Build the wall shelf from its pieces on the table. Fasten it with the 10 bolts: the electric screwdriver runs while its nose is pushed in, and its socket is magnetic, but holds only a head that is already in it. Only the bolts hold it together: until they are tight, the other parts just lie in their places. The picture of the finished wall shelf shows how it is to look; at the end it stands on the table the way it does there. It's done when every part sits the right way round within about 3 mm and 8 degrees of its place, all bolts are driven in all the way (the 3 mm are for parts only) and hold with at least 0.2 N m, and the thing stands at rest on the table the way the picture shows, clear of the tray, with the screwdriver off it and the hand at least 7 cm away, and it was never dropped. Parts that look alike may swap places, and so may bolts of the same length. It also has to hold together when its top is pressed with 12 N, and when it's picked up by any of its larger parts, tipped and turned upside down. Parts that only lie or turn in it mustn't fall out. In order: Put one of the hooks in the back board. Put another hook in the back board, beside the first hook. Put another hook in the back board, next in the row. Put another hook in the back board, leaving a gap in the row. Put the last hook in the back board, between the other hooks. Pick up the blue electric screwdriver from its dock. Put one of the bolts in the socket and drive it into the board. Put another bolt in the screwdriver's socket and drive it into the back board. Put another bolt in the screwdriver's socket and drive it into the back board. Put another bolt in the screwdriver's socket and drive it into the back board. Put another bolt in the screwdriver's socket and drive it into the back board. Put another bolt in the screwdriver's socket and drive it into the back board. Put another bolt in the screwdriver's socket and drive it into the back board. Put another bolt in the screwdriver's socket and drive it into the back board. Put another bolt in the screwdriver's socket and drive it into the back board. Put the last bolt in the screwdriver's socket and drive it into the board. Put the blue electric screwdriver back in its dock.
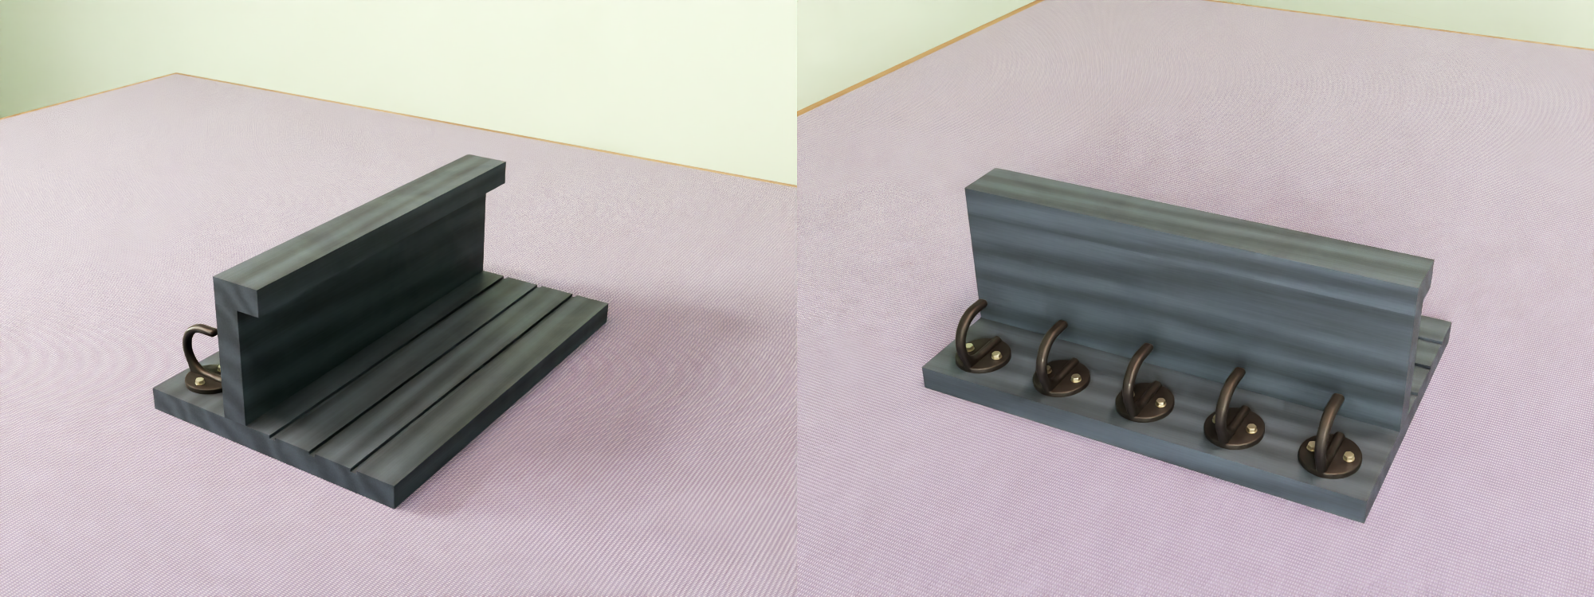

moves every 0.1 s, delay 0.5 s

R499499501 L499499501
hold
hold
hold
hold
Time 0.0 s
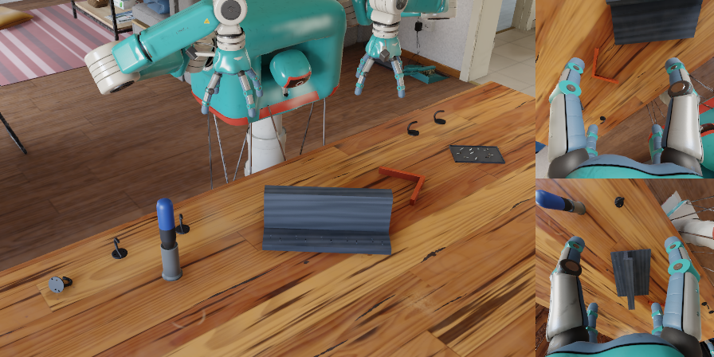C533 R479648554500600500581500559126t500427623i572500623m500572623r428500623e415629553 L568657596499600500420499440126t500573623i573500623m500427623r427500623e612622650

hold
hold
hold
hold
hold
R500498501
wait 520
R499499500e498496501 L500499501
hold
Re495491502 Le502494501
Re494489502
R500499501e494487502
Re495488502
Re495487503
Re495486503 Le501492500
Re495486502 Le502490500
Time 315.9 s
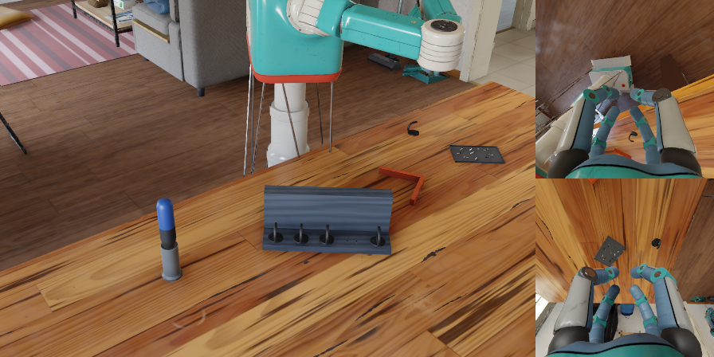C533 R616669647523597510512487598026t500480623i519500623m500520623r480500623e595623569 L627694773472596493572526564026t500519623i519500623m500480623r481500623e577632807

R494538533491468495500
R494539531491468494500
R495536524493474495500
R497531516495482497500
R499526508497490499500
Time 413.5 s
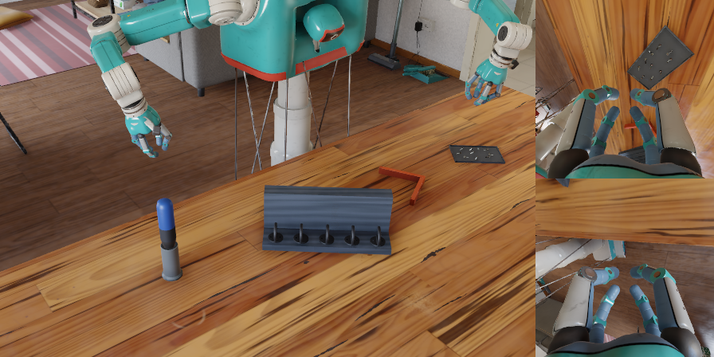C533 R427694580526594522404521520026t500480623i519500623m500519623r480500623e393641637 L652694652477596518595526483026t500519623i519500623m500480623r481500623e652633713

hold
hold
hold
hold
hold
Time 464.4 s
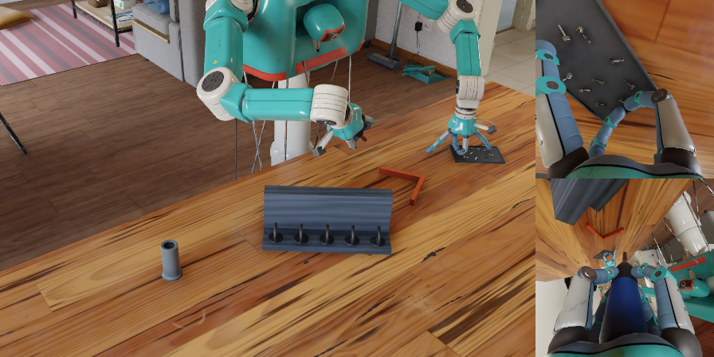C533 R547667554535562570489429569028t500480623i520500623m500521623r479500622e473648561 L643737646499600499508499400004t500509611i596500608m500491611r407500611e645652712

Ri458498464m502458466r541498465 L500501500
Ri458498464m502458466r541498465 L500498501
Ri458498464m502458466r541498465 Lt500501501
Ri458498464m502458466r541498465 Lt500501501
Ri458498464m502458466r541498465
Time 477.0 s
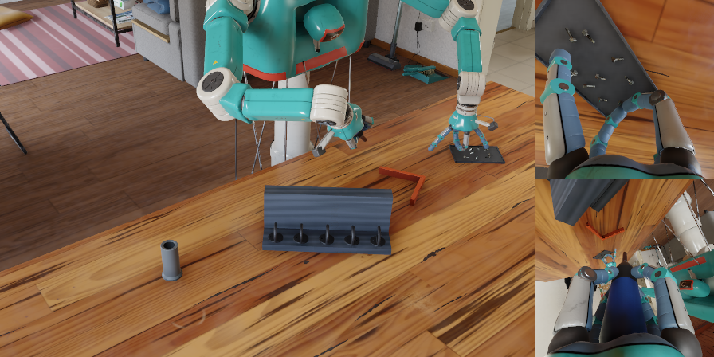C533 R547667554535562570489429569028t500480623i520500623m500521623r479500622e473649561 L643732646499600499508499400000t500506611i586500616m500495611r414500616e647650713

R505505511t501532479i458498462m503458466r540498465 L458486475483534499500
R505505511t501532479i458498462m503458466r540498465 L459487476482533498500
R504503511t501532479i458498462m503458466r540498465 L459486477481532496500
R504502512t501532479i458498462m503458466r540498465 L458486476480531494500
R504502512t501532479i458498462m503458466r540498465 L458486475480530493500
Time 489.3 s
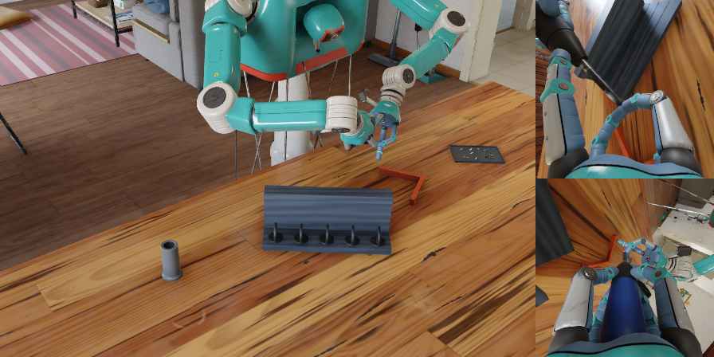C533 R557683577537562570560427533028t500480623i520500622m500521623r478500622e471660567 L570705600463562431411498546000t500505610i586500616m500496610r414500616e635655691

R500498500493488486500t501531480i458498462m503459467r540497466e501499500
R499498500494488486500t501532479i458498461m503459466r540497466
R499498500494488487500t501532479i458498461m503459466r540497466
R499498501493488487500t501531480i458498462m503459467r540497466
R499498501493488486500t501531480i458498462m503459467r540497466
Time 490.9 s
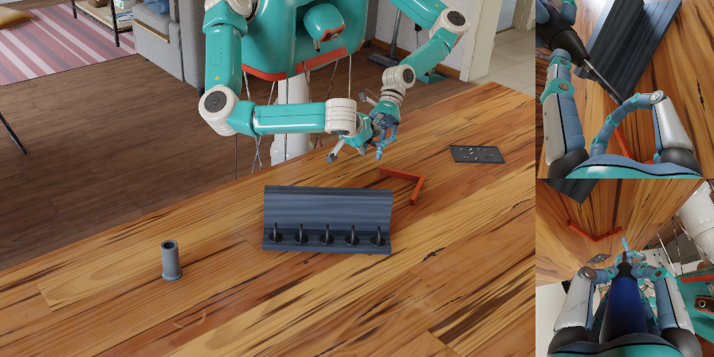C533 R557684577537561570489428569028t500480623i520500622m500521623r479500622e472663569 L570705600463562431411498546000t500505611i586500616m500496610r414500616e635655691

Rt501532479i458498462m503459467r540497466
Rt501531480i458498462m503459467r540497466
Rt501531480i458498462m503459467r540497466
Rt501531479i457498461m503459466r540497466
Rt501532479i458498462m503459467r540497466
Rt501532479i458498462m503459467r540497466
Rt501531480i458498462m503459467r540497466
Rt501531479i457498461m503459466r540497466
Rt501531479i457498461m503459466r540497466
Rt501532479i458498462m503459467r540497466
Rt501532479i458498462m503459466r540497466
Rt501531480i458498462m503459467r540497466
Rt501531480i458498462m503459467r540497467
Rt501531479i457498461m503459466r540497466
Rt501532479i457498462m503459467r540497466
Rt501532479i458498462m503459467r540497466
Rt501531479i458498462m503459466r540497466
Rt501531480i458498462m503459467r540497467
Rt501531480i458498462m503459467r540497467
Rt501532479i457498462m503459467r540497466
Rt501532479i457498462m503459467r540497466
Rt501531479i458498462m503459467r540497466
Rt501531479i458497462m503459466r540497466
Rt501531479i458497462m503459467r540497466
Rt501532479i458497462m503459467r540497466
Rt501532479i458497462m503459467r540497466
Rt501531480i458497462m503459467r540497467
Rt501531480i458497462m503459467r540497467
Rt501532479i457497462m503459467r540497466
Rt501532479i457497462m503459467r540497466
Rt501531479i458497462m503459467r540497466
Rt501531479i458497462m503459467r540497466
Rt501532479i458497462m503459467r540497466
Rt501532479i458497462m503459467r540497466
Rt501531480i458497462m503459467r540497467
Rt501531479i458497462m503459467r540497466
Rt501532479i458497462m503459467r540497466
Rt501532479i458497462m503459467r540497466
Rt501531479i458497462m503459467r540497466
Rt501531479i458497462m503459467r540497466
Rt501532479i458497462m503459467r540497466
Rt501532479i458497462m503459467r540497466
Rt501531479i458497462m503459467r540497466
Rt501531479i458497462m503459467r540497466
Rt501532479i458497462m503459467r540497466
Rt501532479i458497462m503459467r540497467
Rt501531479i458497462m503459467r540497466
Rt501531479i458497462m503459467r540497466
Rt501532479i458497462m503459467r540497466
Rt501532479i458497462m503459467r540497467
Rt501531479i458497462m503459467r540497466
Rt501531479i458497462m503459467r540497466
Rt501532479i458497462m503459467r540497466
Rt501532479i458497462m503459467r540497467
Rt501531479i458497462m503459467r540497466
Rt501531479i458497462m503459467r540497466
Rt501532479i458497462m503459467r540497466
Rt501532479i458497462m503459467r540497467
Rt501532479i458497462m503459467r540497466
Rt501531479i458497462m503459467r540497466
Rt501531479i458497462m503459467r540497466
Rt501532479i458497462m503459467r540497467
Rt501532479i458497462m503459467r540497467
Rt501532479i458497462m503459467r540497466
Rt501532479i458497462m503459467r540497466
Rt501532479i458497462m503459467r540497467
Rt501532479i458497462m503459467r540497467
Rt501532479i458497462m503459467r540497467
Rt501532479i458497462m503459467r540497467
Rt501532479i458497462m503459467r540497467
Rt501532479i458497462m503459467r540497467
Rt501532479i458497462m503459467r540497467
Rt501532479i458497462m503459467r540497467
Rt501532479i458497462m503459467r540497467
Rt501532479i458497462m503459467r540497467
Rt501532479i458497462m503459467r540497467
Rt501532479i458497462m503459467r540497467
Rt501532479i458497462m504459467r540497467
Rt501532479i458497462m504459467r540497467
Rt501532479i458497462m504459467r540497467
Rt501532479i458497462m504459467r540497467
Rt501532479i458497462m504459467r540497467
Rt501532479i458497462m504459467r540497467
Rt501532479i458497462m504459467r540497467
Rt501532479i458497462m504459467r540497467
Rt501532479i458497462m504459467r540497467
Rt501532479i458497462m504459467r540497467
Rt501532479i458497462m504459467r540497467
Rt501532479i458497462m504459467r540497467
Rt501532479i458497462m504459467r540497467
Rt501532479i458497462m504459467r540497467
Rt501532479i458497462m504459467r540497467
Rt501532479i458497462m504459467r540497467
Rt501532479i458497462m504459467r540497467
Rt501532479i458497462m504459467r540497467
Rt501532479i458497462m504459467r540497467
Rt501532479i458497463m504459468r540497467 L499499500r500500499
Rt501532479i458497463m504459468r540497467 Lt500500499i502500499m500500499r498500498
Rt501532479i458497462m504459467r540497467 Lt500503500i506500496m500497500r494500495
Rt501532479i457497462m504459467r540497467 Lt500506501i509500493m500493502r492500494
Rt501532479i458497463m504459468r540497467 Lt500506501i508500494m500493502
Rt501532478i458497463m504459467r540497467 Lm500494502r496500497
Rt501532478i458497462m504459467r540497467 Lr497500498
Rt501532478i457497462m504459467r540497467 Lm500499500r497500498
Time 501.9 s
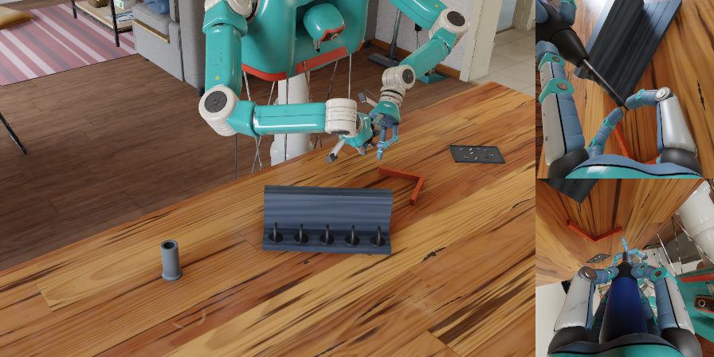C533 R557684577537561570489428568028t500480623i520500623m500521623r479500622e472663569 L570705600463562431411498546010t500512611i595500610m500488611r404500609e634655691

R490492470493499503500t501532478i458497463m504459467r540497467 L508490512501499501500
R497487468485499506500t501532479i458497463m504459468r540497467 L517493516508492507500
R506480467477499510500t501532479i458497463m504459468r540497467 L527501518517483514500t500498500i501500499m500502500
R512474466473499512500t501532478i457497462m504459467r540497467 L534508519522476518500t500497499m500504498
R513473466471499513500t501532478i458497462m504459467r540497467 L538510519524472519500t500492495i499500501m500512492r502500502
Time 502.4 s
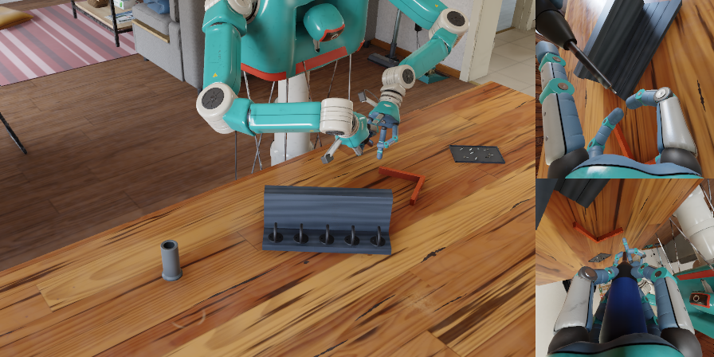C533 R553681570537561570489428568028t500480623i520500623m500521623r479500622e471660567 L570705600463562431411498546010t500512611i595500610m500488611r404500608e634655691

R512474467471498514500t501532479i458497463m504459468r540497467 L538509521524469519500t500488490i497500503m500518485r505500504
R512474468472498513500t501532478i458497463m504459467r540497467 L537509524524468517500t500490492i495500504m500515488r507500505e509497519
R511485474477498511500t501532478i458497462m504459467r540497467 L538509524523467516500t500503504i503500497m500495505r498500498
R508501480482499509500t501532478i457497462m504459467r540497467 L539509523522466514500t500504504
R504519488489499505500t501532478i457497462m504459467r540497467 L540509521521465513500m500495504
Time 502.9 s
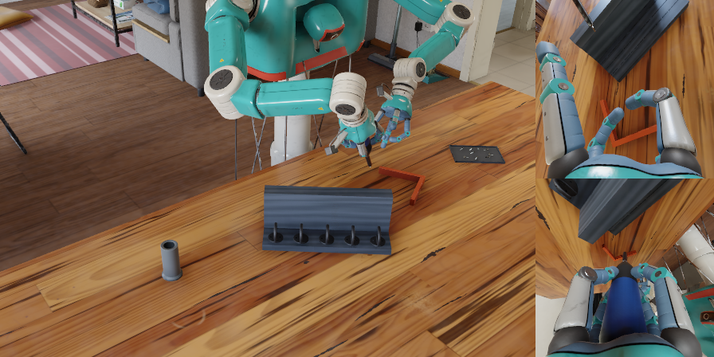C533 R554674551525584547496452588028t500480623i520500623m500521623r479500622e478645560 L581705608467570437406474521007t500510611i595500610m500490611r404500608e640652699

R501531497t501532478i458497462m504459467r540497467 L541509520520463511500
R500532503499500500500t501532478i458497462m504459467r540497467 L539510520519462509500
R500526505t501532478i457497462m504459467r540497467 L538509520519462508500
R502519506t501532478i457497462m504459467r540497467 L538510519518461506500
R502514508t501532478i458497462m504459467r540497467 L537510518517460504500e502496500
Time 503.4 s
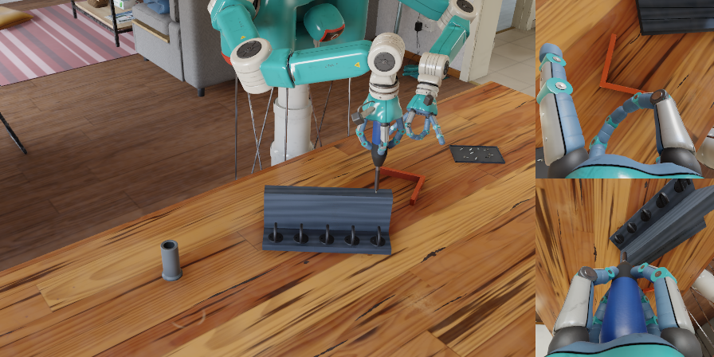C533 R559667534503600504499496600028t500480623i520500623m500521623r479500622e493630559 L603711621475585454429452449000t500507610i594500611m500494610r406500610e645651710

R501508507t501532478i458497463m504459468r540497467 L536510519516460502500
Rt501532478i458497462m504459467r540497467 L536509520515460500500
Rt501532478i457497462m504459467r540497467 L535510520513461499500
R500497501t501532478i457497462m504459467r540497467 L534511518512463498500
Rt501532478i458497462m504459467r540497467 L527514515509472497500
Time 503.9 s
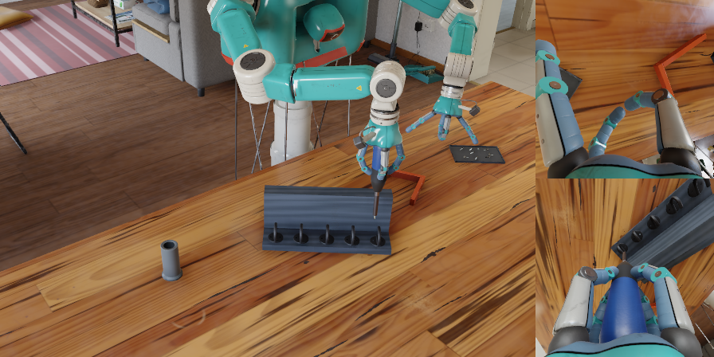C533 R560683535501600500498500600028t500480623i520500623m500521623r479500622e493637560 L625717631486595474493473404004t500509611i596500608m500491611r404500608e646651715

Rt501532478i458497463m504459468r540497467 L519518511505483497500
Rt501532478i458497462m504459467r540497467 L511520508
Rt501532478i457497462m504459467r540497467 L506519504500498499500
Rt501532478i457497462m504459467r540497467 L502512502
Rt501532478i458497463m504459468r540497467
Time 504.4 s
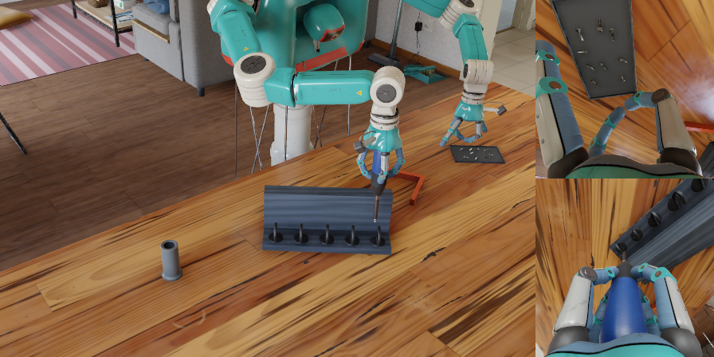C533 R561686536501600500498500600028t500480623i520500623m500521623r479500622e493639561 L646724642497600495563498422004t500509611i596500608m500491611r404500608e647650714

Rt501532478i458497463m504459468r540497467
Rt501532478i457497462m504459467r540497467
Rt501533478i457497462m504459467r540497467
Rt501532478i458497462m504459467r540497467
Rt501532478i458497463m504459467r540497467
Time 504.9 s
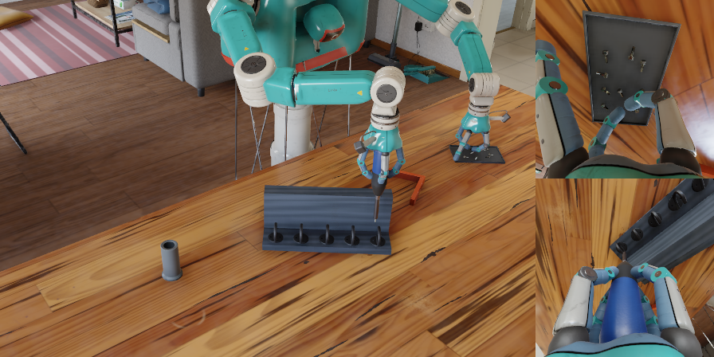C533 R561686536501600500498500600028t500480623i520500623m500521623r479500622e493639561 L652734645500600499574499433004t500509611i596500608m500491611r404500608e644654713

Rt501532478i458497462m504459467r540497467 L500499501
Rt501532478i457497462m504459467r540497467
Rt501532478i457497462m504459467r540497467
Rt501532478i458497463m504459468r540497467
Rt501532478i458497463m504459467r540497467
Rt501533478i457497462m504459467r540497467
Rt501533478i457497462m504459467r540497467
Rt501532478i458497462m504459467r540497467
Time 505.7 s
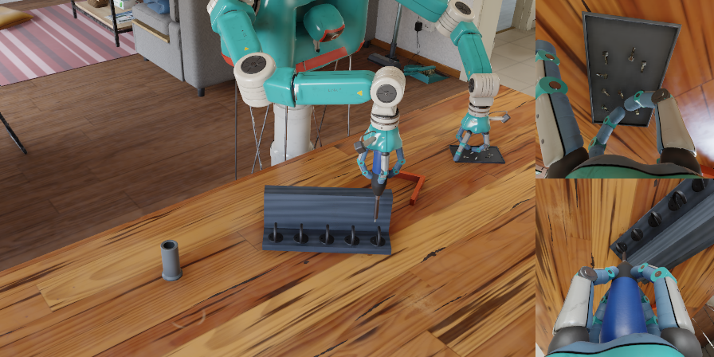C533 R561686536501600500498500600028t500480623i520500623m500521623r479500622e493639561 L653734645500600499574499433004t500509611i596500608m500491611r404500608e644655713

Rt501532478i458497463m504459467r540497467
Rt501532478i458497463m504459467r540497467
Rt501532478i457497462m504459467r540497467
Rt501532478i457497462m504459467r540497467
Rt501532478i458497462m504459467r540497467
Rt501532478i458497463m504459467r540497467
Rt501532478i458497463m504459467r540497467
Rt501532478i457497462m504459467r540497467
Rt501532478i457497462m504459467r540497467
Rt501532478i458497462m504459467r540497467
Rt501532478i458497463m504459467r540497467
Rt501532478i458497463m504459467r540497467
Rt501532478i457497462m504459467r540497467
Rt501532478i457497462m504459467r540497467
Rt501532478i458497463m504459467r540497467
Rt501532478i458497463m504459467r540497467
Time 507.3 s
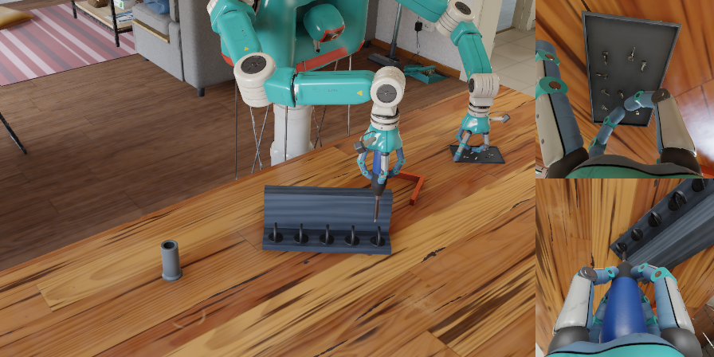C533 R561686536501600500498500600028t500480623i520500623m500521623r479500622e493639561 L653734645500600499574499433004t500509611i596500608m500491611r404500608e644655713

Rt501532478i458497462m504459467r540497467
Rt501532478i457497462m504459467r540497467
Rt501532478i457497462m504459467r540497467
Rt501532478i458497463m504459467r540497467
Rt501532478i458497463m504459467r540497467
Rt501532478i458497463m504459467r540497467
Rt501532478i457497462m504459467r540497467
Rt501532478i457497462m504459467r540497467
Rt501532478i458497463m504459467r540497467
Rt501532478i458497463m504459467r540497467
Rt501532478i458497463m504459467r540497467
Rt501532478i457497462m504459467r540497467
Rt501532478i457497462m504459467r540497467
Rt501532478i458497463m504459467r540497467
Rt501532478i458497463m504459467r540497467
Rt501532478i458497463m504459467r540497467
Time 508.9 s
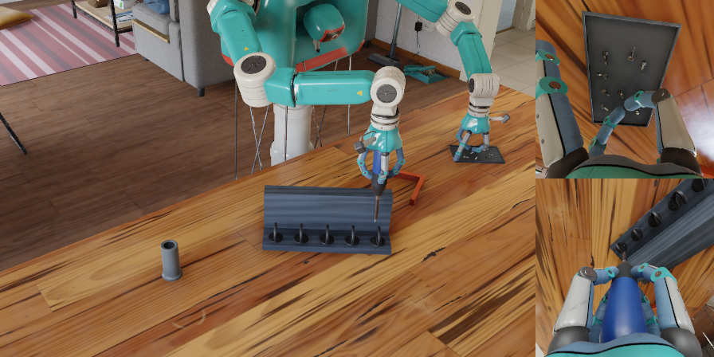C533 R561686536501600500498500600028t500480623i520500623m500521623r479500622e493639561 L653734645500600499574499433004t500509611i596500608m500491611r404500608e644655713

Rt501532478i457497462m504459467r540497467
Rt501532478i457497462m504459467r540497467
Rt501532478i458497463m504459467r540497467
Rt501532478i458497463m504459467r540497467
Rt501532478i458497463m504459467r540497467
Rt501532478i457497462m504459467r540497467
Rt501532478i457497462m504459467r540497467
Rt501532478i458497463m504459467r540497467
Rt501532478i458497463m504459467r540497467
Rt501532478i458497463m504459467r540497467
Rt501532477i457497462m504459467r540497467
Rt501532477i457497462m504459467r540497467
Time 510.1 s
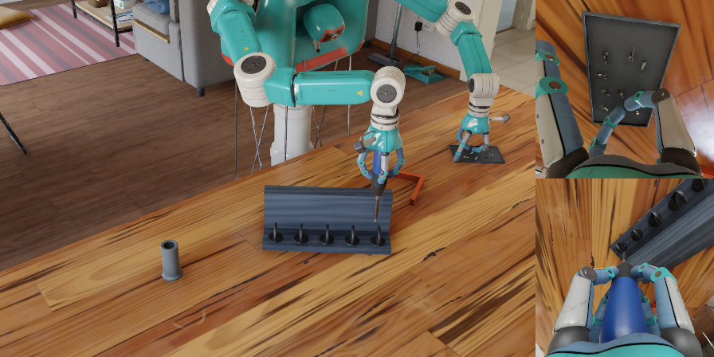C533 R561686536501600500498500600028t500480623i520500623m500521623r479500622e493639561 L653734645500600499574499433004t500509611i596500608m500491611r404500608e644655713

Rt501532478i458497463m504459467r540497467
Rt501532479i458497463m504459467r540497467
Rt501532479i458497463m504459467r540497467
Rt501532479i457497463m504459467r540497467
Rt501532479i457497463m504459467r540497467
Rt501532479i458497463m504459467r540497467
Rt501532478i458497463m504459467r540497467
Rt501532478i458497463m504459467r540497467
Rt501532479i458497463m504459467r540497467
Rt501532479i458497463m504459467r540497467
Rt501532479i458497463m504459467r540497467
Rt501532479i458497463m504459467r540497467
Rt501532479i458497463m504459467r540497467
Rt501532478i458497463m504459467r540497467
Rt501532478i458497463m504459467r540497467
Rt501532479i458497463m504459467r539497467
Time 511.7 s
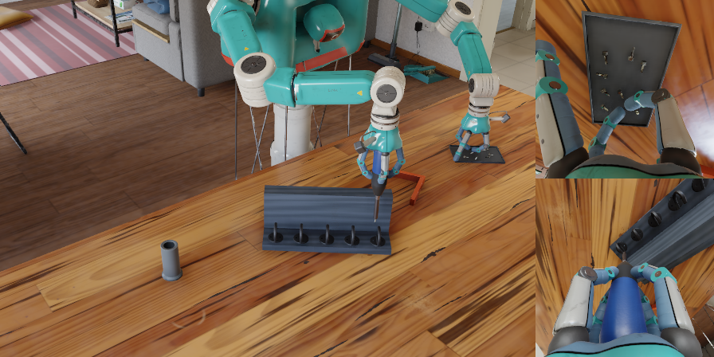C533 R561686536501600500498500600028t500480623i520500623m500521623r479500622e493639561 L653734645500600499574499433004t500509611i596500608m500491611r404500608e644655713

Rt501532479i458497463m504459467r539497467
Rt501532479i458497463m504459467r540497467
Rt501532479i457497463m504459467r540497467
Rt501532479i458497463m504459467r540497467
Rt501532478i458497463m504459467r540497467
R498500501t501532478i458497463m504459467r539497467
R497505500t501532479i458497463m504459467r539497467
R497509499499500501500t501532479i458497463m504459467r540497467
R498512499t501532479i457497463m504459467r540497467
R499512500500500500500t501532479i458497463m504459467r539497467
R500511501t501532478i458497463m504459467r539497467
R500507502t501532478i458497463m504459467r540497467
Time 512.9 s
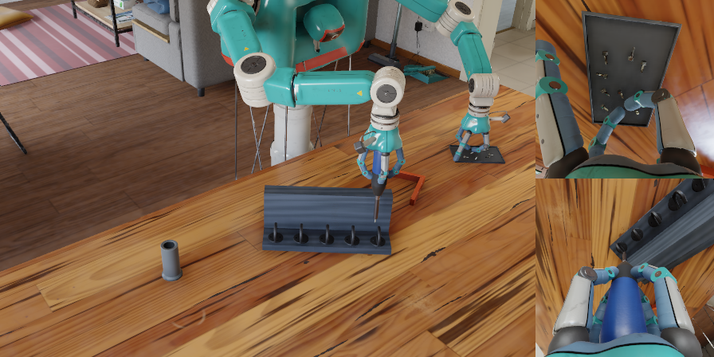C533 R561686536501600500498500600028t500480623i520500622m500521623r479500622e492639561 L653734645500600499574499433004t500509611i596500608m500491611r404500608e644655713

Rt501532479i457497463m504459467r540497467
Rt501532479i458497463m504459467r539497467
Rt501532479i458497463m504459467r539497467
Rt501532478i458497463m504459467r540497467
Rt501532478i458497463m504459467r540497467
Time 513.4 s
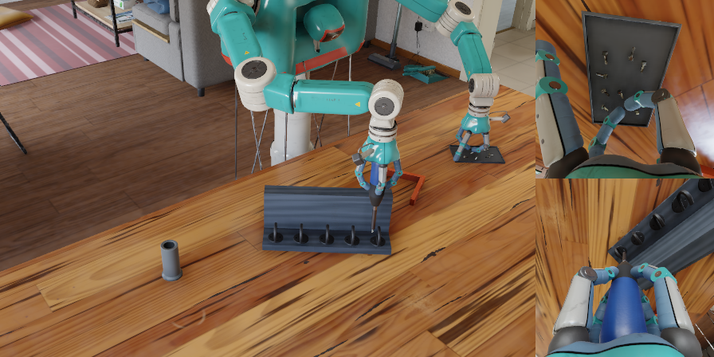C533 R560693535500600500498500600028t500480623i520500622m500521623r479500622e493642562 L652734645500600499574499433004t500509611i596500608m500491611r404500608e644655713

Rt501532479i458497463m504459467r539497467
Rt501532479i458497463m504459467r539497467
Rt501532479i458497463m504459467r539497467
Rt501532478i458497463m504459467r539497467
Rt501532478i458497463m504459467r539497467
Rt501532479i458497463m504459467r539497467
Rt501532479i458497463m504459467r539497467
